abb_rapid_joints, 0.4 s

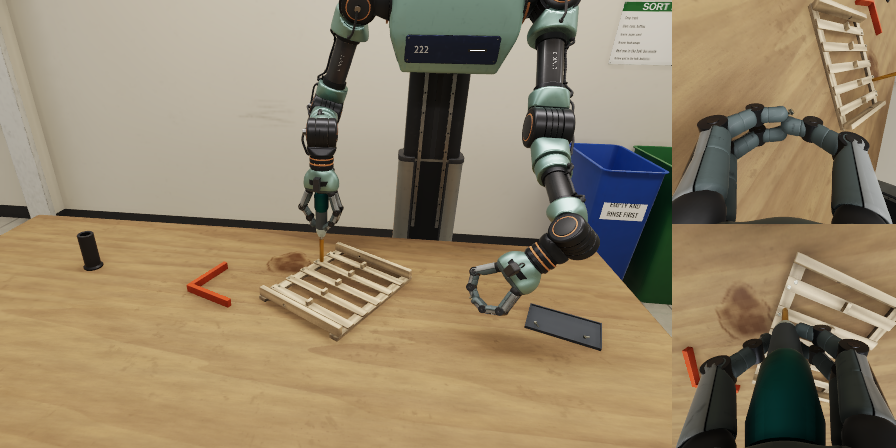R joints -20 18 118 16 -96 -74, 312 -302 131, 2 -1 -100, 13 99 -1, 21, tips 0 -20 145, 12 20 146, -12 17 146. L joints 27 -2 42 45 -74 31, 526 58 71, 0 -70 -71, -70 -51 50, 0, tips 0 6 128, 12 -5 129, -12 -4 129. Torso joints 864. Base. Camera 1306 -138 605, -90 -11 -43, -13 99 1
T_ROB_R: MoveAbsJ [-20.4,18.1,118.3,16.3,-95.7,-73.8], vmax, fine, tool0;
T_ROB_R: g_MoveTo 20.7;
T_ROB_R: Set_thumb [0.0,-19.6,145.1];
T_ROB_R: Set_index [11.5,19.7,146.2];
T_ROB_R: Set_middle [-11.5,16.7,146.1];
T_ROB_L: MoveAbsJ [26.9,-1.6,41.8,45.1,-74.2,31.0], vmax, fine, tool0;
T_ROB_L: g_MoveTo 0.0;
T_ROB_L: Set_thumb [0.0,5.7,128.1];
T_ROB_L: Set_index [11.5,-4.7,129.3];
T_ROB_L: Set_middle [-11.5,-3.8,129.4];
Set_torso [864.0];
Set_base [0.0,0.0,0.0];

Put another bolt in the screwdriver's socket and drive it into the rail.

T_ROB_R: MoveAbsJ [-20.5,17.9,117.6,16.2,-95.1,-74.0], vmax, fine, tool0;
T_ROB_R: g_MoveTo 6.2;
T_ROB_R: Set_thumb [0.0,3.4,135.1];
T_ROB_R: Set_index [11.5,-0.3,138.2];
T_ROB_R: Set_middle [-11.5,1.3,140.0];
T_ROB_L: MoveAbsJ [27.5,-1.9,40.6,45.9,-74.0,34.0], vmax, fine, tool0;
T_ROB_L: Set_thumb [0.0,4.5,127.3];
T_ROB_L: Set_index [11.5,-4.4,128.8];
T_ROB_L: Set_middle [-11.5,-2.6,128.6];
Set_base [0.0,-0.1,0.0];
